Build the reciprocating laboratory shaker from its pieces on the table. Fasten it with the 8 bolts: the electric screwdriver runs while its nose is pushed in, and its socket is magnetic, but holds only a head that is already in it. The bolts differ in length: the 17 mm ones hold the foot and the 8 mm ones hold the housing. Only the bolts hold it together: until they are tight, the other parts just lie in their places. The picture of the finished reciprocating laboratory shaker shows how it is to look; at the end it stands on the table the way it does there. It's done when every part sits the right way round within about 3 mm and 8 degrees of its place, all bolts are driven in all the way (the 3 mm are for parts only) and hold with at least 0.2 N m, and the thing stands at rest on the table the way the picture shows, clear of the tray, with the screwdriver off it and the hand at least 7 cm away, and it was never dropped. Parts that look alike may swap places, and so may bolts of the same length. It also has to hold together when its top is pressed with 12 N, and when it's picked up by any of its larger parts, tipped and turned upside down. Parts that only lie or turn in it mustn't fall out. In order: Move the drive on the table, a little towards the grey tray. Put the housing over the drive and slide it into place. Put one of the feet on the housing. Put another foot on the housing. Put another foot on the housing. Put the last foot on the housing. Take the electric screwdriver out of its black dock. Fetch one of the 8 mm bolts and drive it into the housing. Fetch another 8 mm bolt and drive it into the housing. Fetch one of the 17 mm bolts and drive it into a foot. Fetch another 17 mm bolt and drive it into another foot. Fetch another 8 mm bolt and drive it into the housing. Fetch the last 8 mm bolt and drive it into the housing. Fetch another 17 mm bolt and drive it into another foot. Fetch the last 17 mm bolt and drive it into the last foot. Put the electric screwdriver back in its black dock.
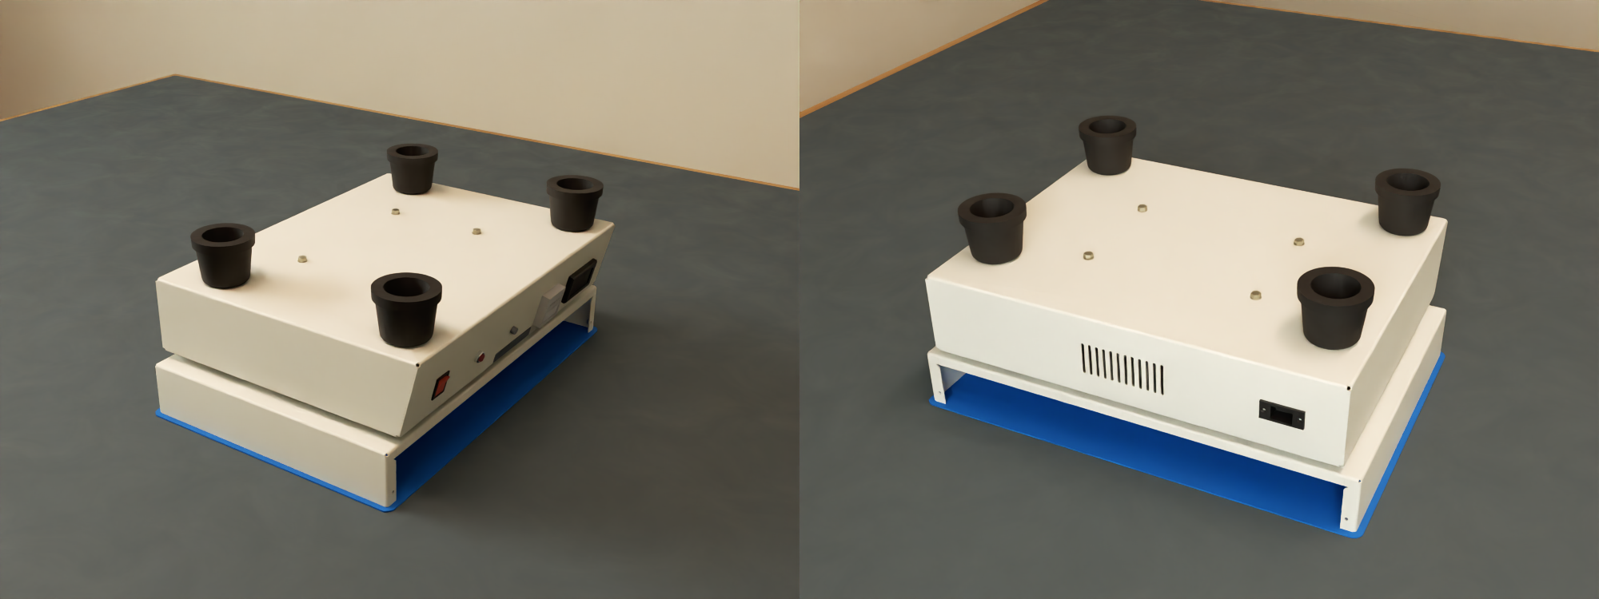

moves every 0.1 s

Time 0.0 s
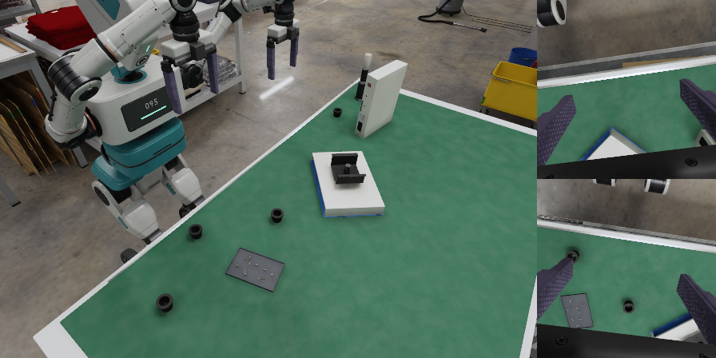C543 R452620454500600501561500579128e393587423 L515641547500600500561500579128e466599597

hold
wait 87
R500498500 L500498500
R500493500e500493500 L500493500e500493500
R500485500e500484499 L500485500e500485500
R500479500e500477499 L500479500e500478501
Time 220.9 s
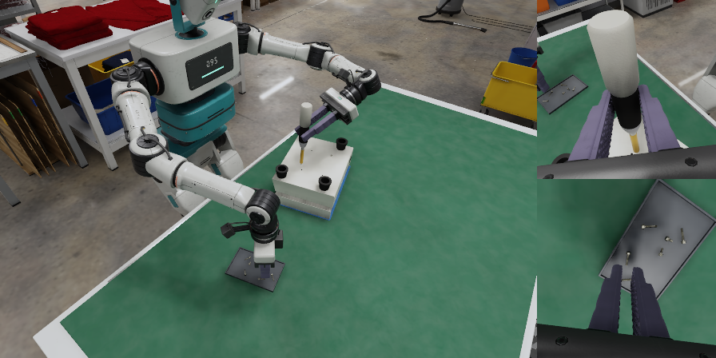C543 R500701369501600501498499600012e432624401 L526651458420546460455499589030e550629553

hold
R500500500
hold
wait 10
L500501500
R500500500 L500503498
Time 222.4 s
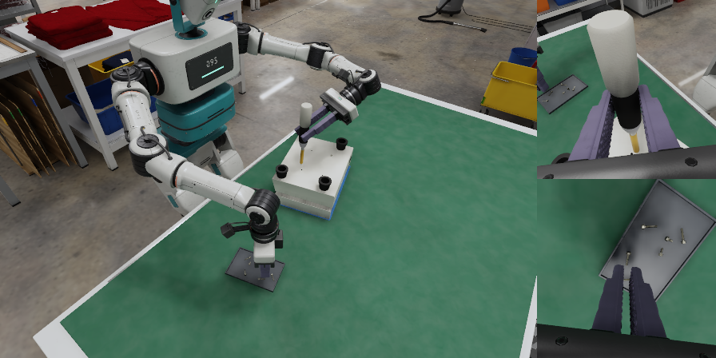C543 R500701369501600501498499600008e432624401 L526651458420546460455499589030e550629553

L500505497
L499507496
L499506497
L500504498
L500502499
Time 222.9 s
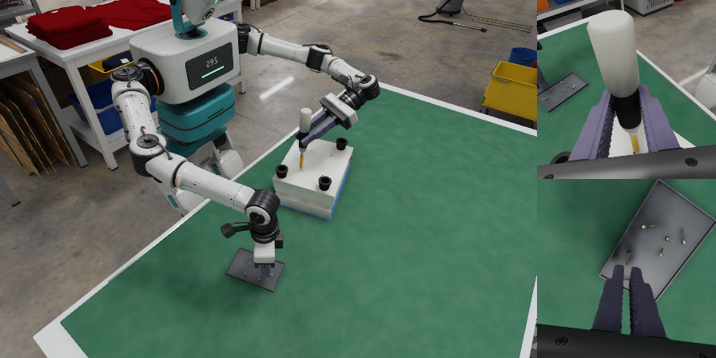C543 R500701369501600501498499600008e432624401 L526654457420546460455499589030e550630552

L500502500
hold
hold
hold
hold
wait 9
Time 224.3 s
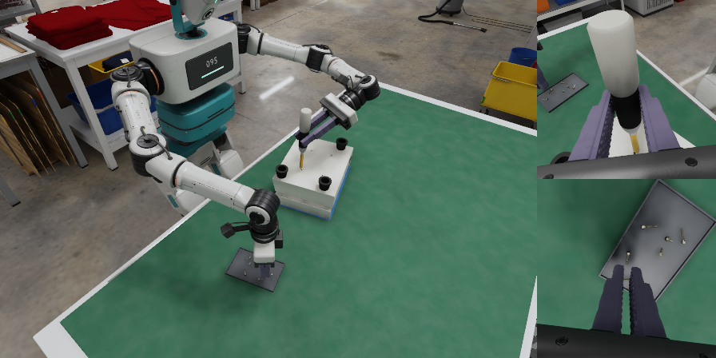C543 R500701369501600501498499600008e432624401 L526654457420545460455500589030e549630552

L501500500
L501498499
L501498498
L501499498
hold
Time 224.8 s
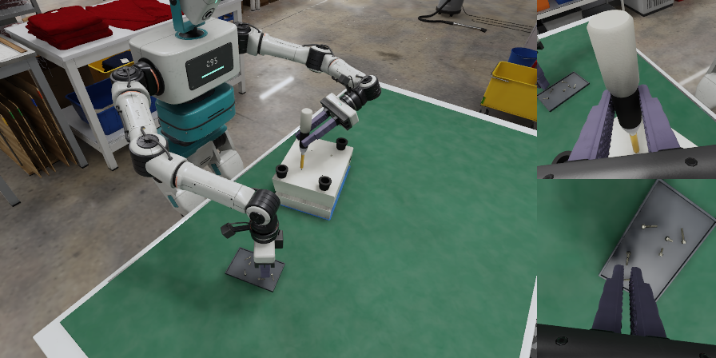C543 R500701369501600501498499600008e432624401 L526654456420546460455499589030e549630551

L500500500
L500501500
L500502500
L500502500
L500502500
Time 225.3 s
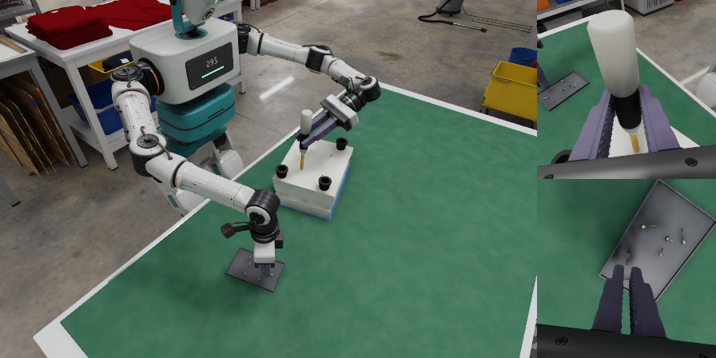C543 R500701369501600501498499600008e432624401 L526655456420546460455499589030e549630551

hold
hold
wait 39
L500501500
hold
L500503500
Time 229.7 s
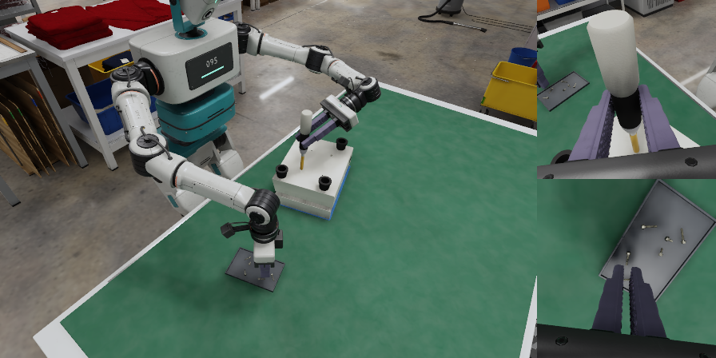C543 R500701369501600501498499600008e432624401 L526655456420545460455500589030e549631551

L501504500
L501505500
L500505500
L500505500
L500505500
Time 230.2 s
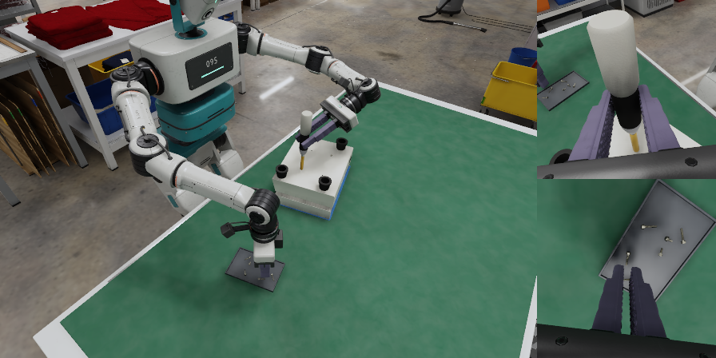C543 R500701369501600501498499600008e432624401 L526656456420545460455500589030e549631551

L500505500
hold
hold
hold
hold
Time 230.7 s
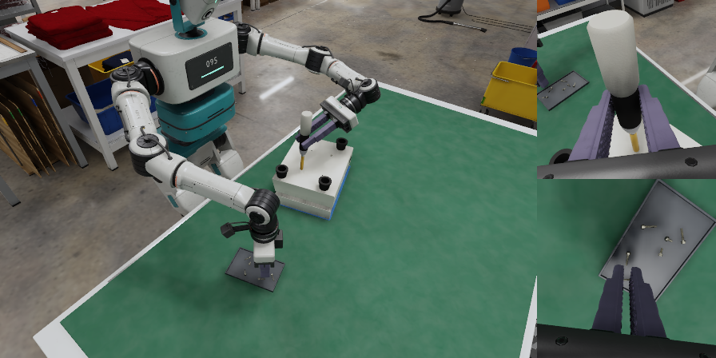C543 R500701369501600501498499600008e432624401 L526656456420545460455500589030e549631551

hold
hold
hold
hold
hold
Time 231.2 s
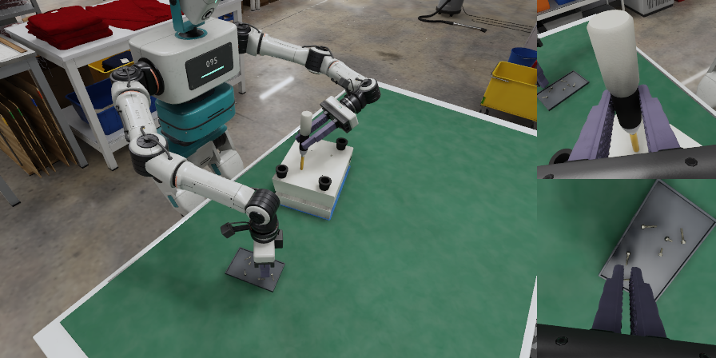C543 R500701369501600501498499600008e432624401 L526656456420545460455500589030e549631551

hold
hold
hold
R500502500 L500505500
R499505500 L500506500
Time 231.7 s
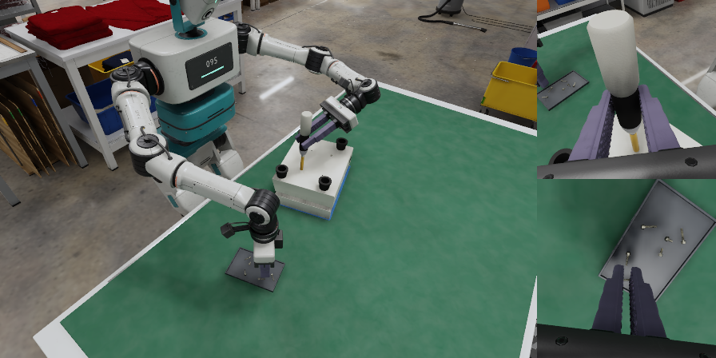C543 R500702369501600501498499600008e432624401 L526657456420545460455500589030e549631551

R499509499 L500506500
R498512499 L500506500
R498514500
R499515501
R501512500
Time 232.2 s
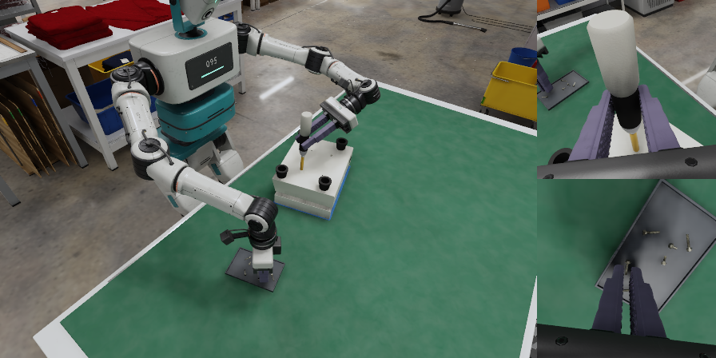C543 R499709369501600501498499600008e432627401 L526657456420545460455500589030e549631551

R501509500
R501506500
R501503500 L500506500
hold
R501501500500500500492
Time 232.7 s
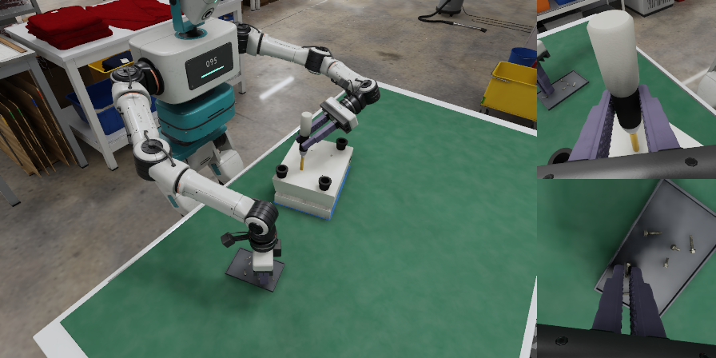C543 R499710369501600501498499600008e433628402 L526657456420545460455500589030e549632551

hold
hold
hold
hold
hold
hold
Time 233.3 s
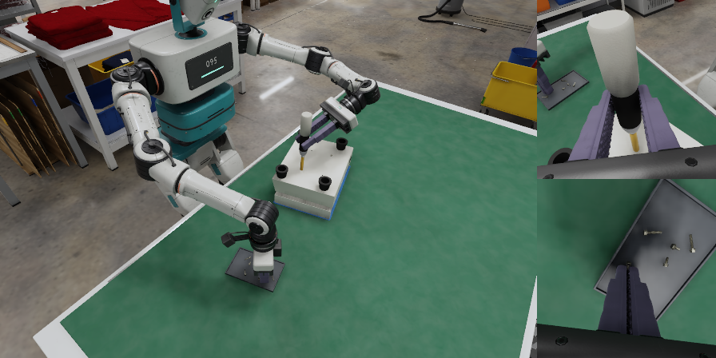C543 R499710369501600501498499600002e433628402 L526657456420545460455500589030e549632551

hold
hold
hold
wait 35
L500504500
R500499499 L500502500
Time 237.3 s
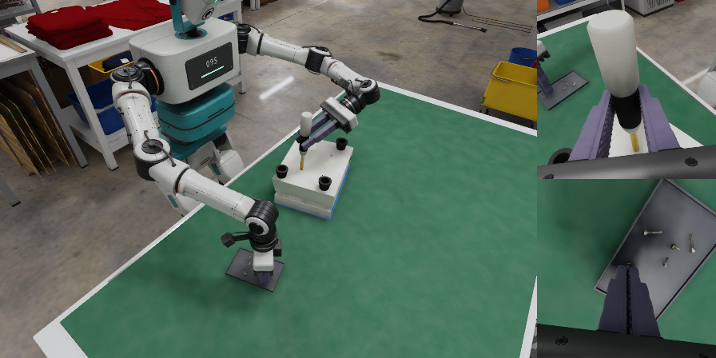C543 R499710369501600501498499600002e433628402 L526657456420545460455500589030e549632551

R501495499500499499500 L500498500
R501490500 L500494500
R502487502501495498500 L500490497500499499500
R502487504502490497500 L501483493500498500500
R504490506503483494500 L502482484500495500500
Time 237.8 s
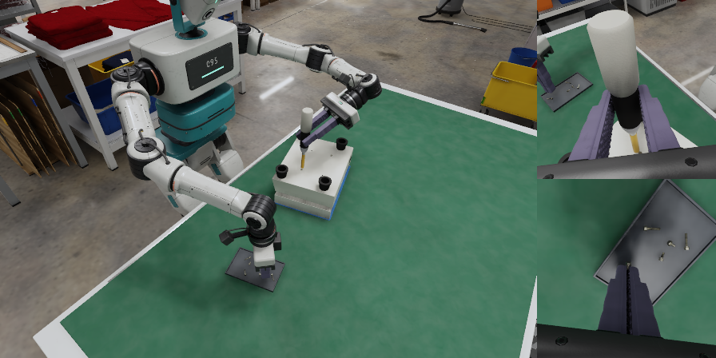C543 R500705370504600503490498599002e430626400 L527653454421546459454499589030e549629550

R506494508505477491500 L502489475500492500500e499491491
R506497510505473489500 L503493465499490500500
R507499511504470487500 L503496458499487500500
R508500510503470486500 L504499454500485500500
R508498510503470485500 L505498453500485500500
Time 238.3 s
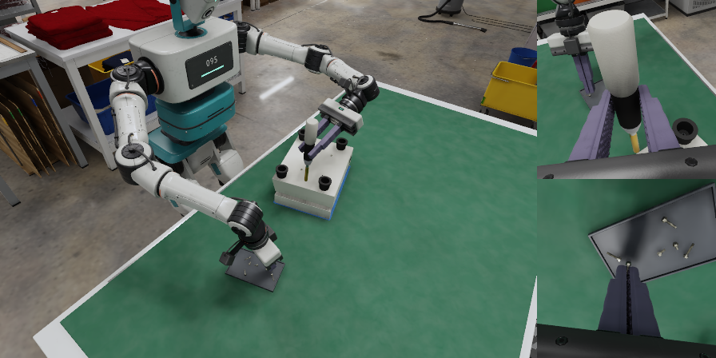C543 R505703376523596519436500577002e424628398 L528649432433546442434499575030e547626542

R508497511501470484500 L505498452500486500500
R508498511500471483500 L505498453499486500500
R508497511499472481500 L505499458499486500500
R508496511497473480500 L506499464499488500500
R509495511495474479500 L504499474500491500500
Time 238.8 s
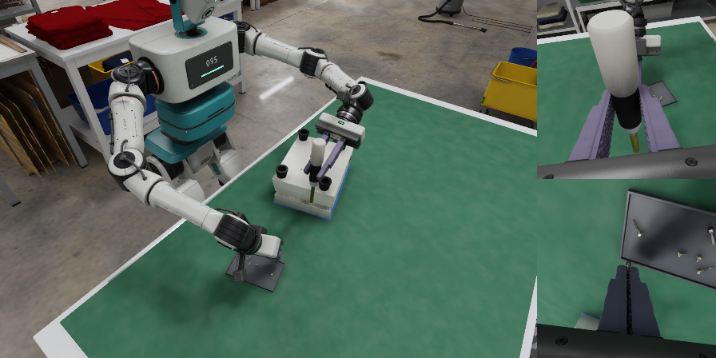C543 R510701382540585534410529533002e419633398 L531649409448546428419499558030e542625529

R509495511495475479500 L502499483500494500500
R509495511494475478500 L502499492
R509494511492476477500
R509494511491478476500
R509493511490480475500
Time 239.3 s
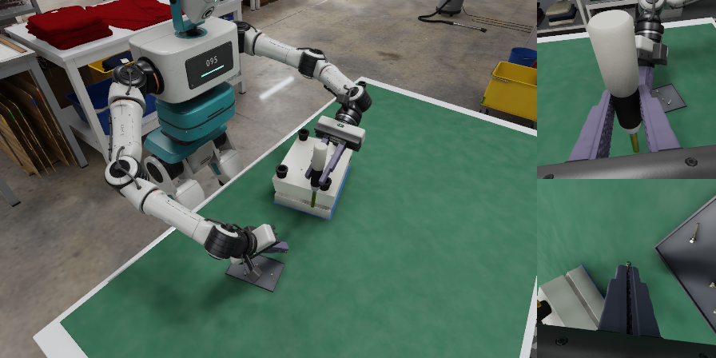C543 R515698388557569545428568487002e415640399 L532649406451546426416499555030e541624527

R510493511488481475500
R510493510487482474500
R511493511486484474500 L500499500
R511493512485486474500
R511492512483487474500
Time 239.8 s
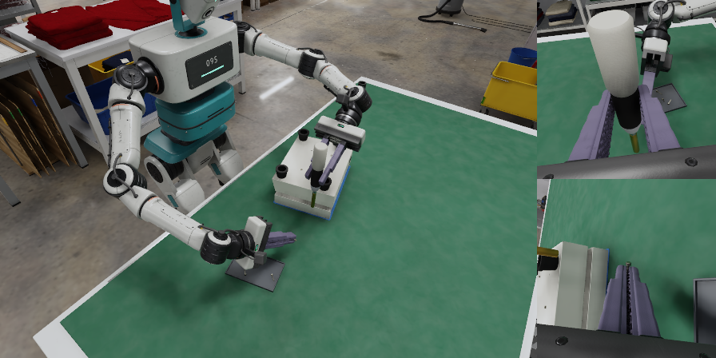C543 R521694394572550549476583450002e410648402 L532649406451546426416499555030e540624527

R512492511482488474500
R513493511481490474500
R513493512480492474500
R513493511478494475500
R514493511477496476500
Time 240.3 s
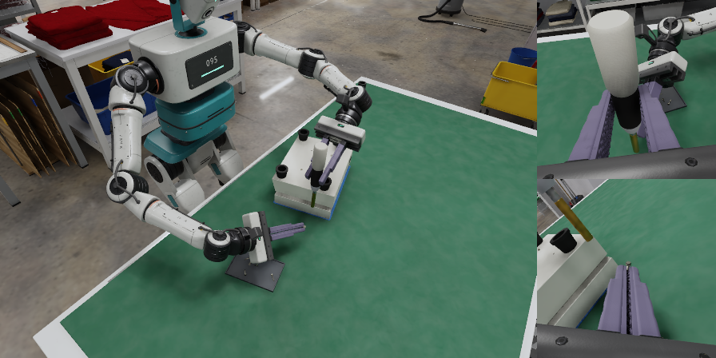C543 R527690400583532546519561423002e407658407 L532649406451546426416499555030e540624527

R516494512476497477500
R516495512475498478500
R514496511476500481500
R512496510480501484500
R509497508485500489500
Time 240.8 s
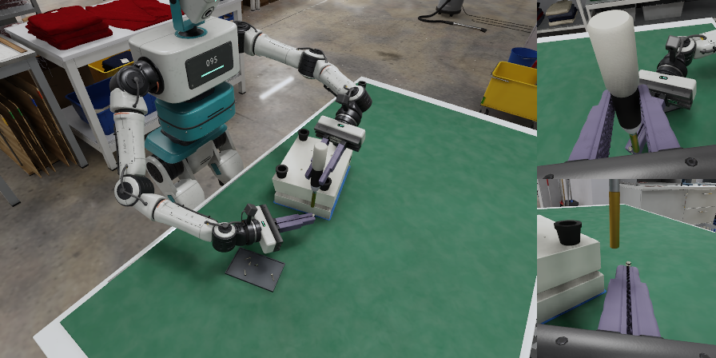C543 R535687406591517537536511407002e407668414 L532649406451546426416499555030e540624527

R506499505490500493500
R503499502495500496500
hold
hold
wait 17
R500499500500500500509
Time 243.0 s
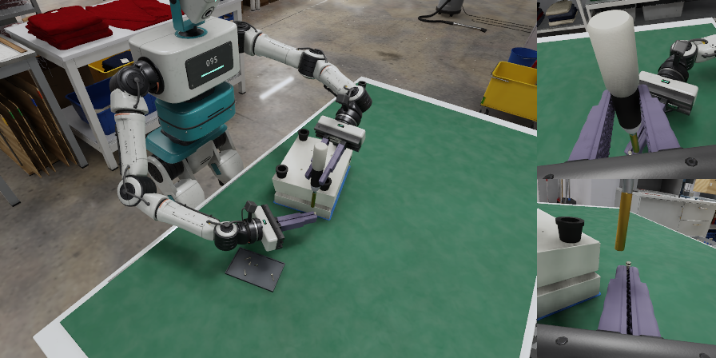C543 R537687407592514536536500407002e408669416 L532649406451546426416499555030e540624527

R499499501
R498498503
R497497504
R496495505
R496493505
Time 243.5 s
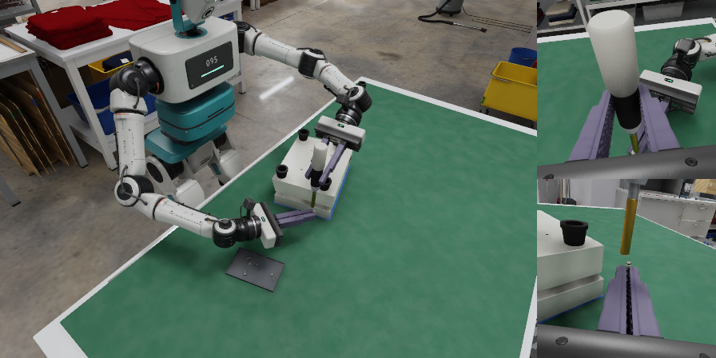C543 R536685409592514536536500407002e405669416 L532649406451546426416499555030e540624527

R497492504
R499491502500500500509
R499491500
R499491500
R500491500
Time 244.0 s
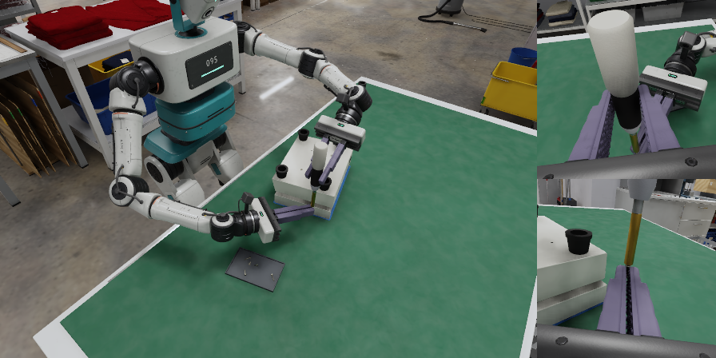C543 R535682410592515536536500407003e403668414 L532648406451545426416499555030e540624527

R500492500
R501492501
hold
hold
R500500500
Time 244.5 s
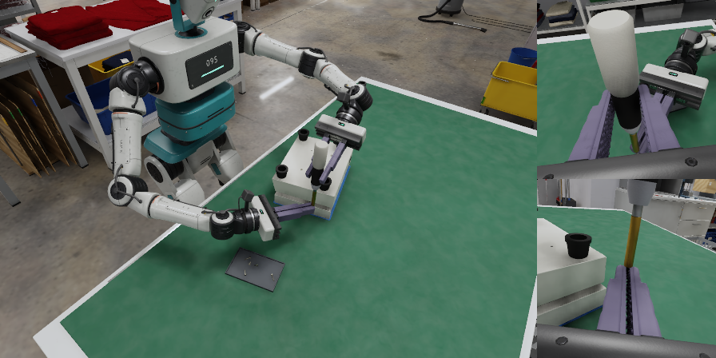C543 R535680410592515535536500407003e403667414 L532648406451545426416499555030e541624527

R500503500
R500503500
R500502500500500499500
hold
hold
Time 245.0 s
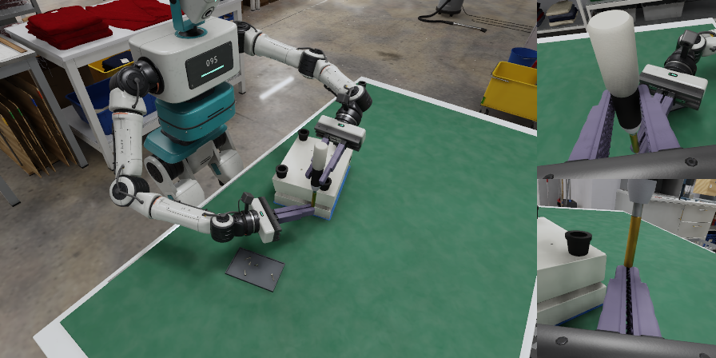C543 R535681409592514536536500407002e403668414 L532649406451546426416500555030e541624527

hold
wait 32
R500499500500500500514
hold
hold
hold
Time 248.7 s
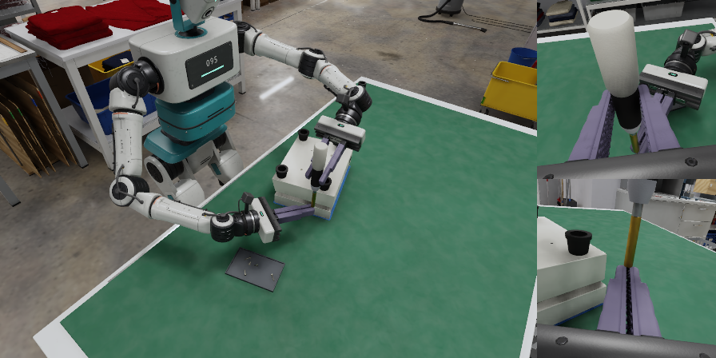C543 R535681409592514536536500407010e403668414 L532649406451546426416499555030e541624527

hold
R500501501
R499502500 L500497500
R496502499 L500495500
R491502497501500501500 L500492502
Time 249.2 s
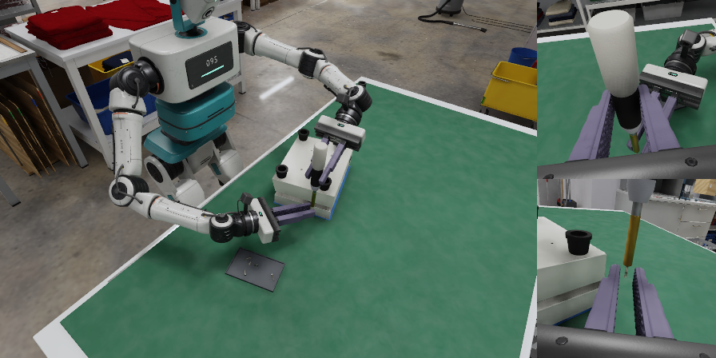C543 R534681409592514536536500407016e403668414 L532648406451546426416499555030e541624527

R486504495503499504500 L498489506500501500500
R481507493506497509497 L495488512500504500500
R477510490510497514509 L490489520499507500500
R475512488512497519500 L486491529499510500500
R474513487514497524497 L482495537500512500500
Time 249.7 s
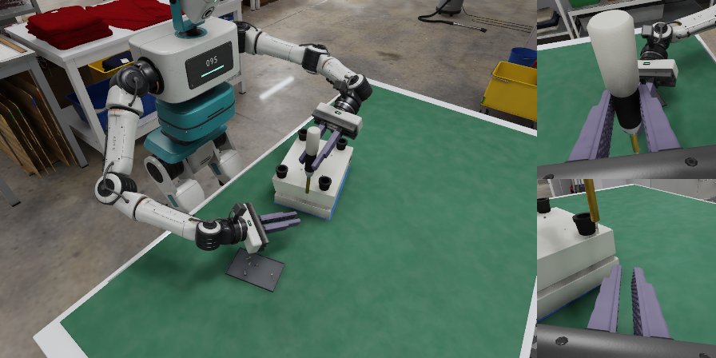C543 R524686404586527542538521410013e398661409 L528643415444545431422500563030e544623533

R474513486514500527500 L480497541500514500500
R474512485513503529500 L479498543500514501500e509501522
R475511485512505530500 L479498543500515501500
R476509485510508530500 L479498544500515500500
R477509486507511529500 L481498541501514500500
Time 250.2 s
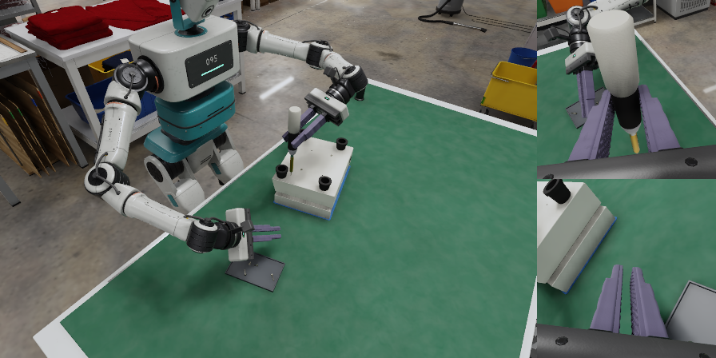C543 R508693395564561547504558419010e399647401 L515642440427546449443500582030e549624546

R478507485505514528500 L484497536501512500500
R480507485505516528500 L487498529500510501500
R481506485503518527500 L491499520500507501500
R482505486501519526500 L495499512500504500500
R482505486500521525500 L498499505500502500500
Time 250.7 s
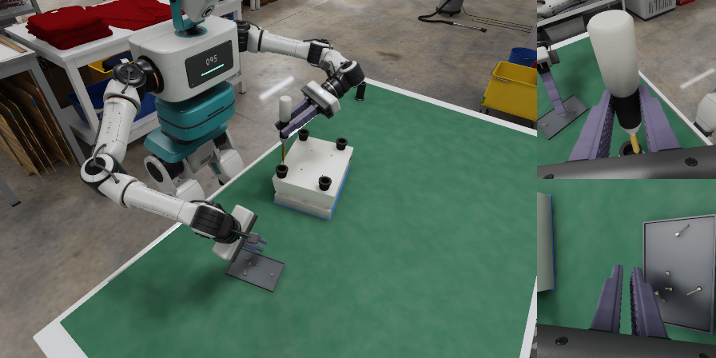C543 R497697387539586534449551431010e402637397 L510642452421546460454500589030e550625552

R483505487499522523500
R484505487497523522500
R486505487495525521500
R488505488494526520500
R488505489494524517500
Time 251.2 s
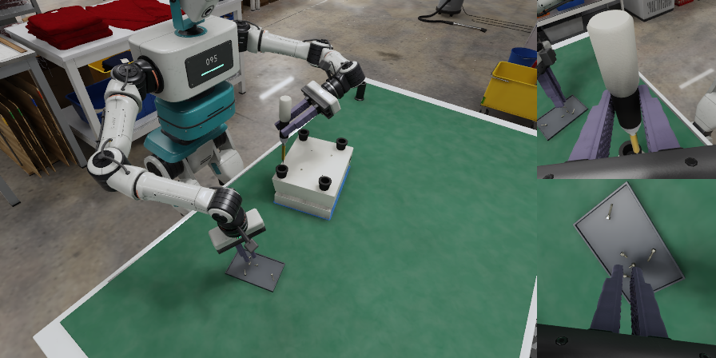C543 R489699380515598517411520459010e409631396 L510642452421546460455500589030e550625551

R490505490494522514500 L500499500
R492504492494518512500
R495502496496512508500
R497501497497507504500
hold
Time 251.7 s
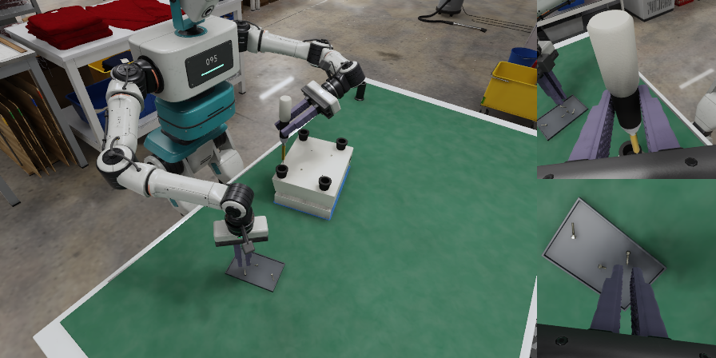C543 R485701376499600505401500487010e414630397 L510642452421546460455500589030e550625551

hold
hold
hold
hold
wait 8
L499500497
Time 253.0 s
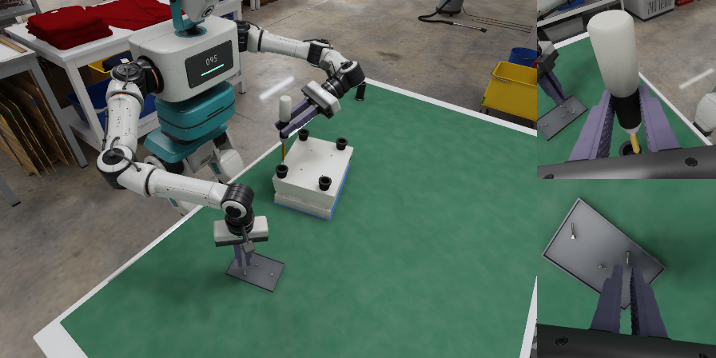C543 R485701377499600505401500486010e414630397 L510642452421546460455500589030e550625551

L498501493
L497504491
L497507492
L498511495
L500512498
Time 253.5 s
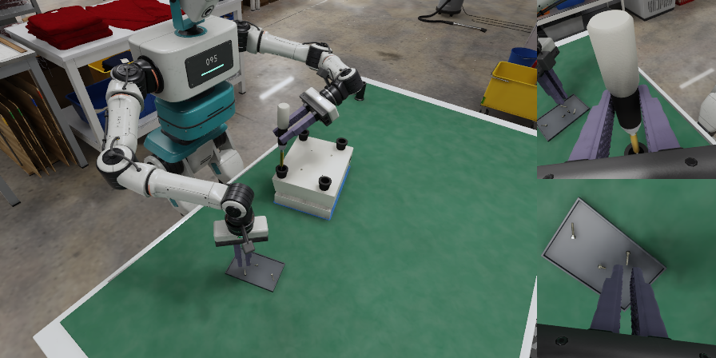C543 R485701377499600505401500486010e414630397 L509646448421546460455499589030e549627548

L501509500
L500506500
L500505500
L500504500
L500502501
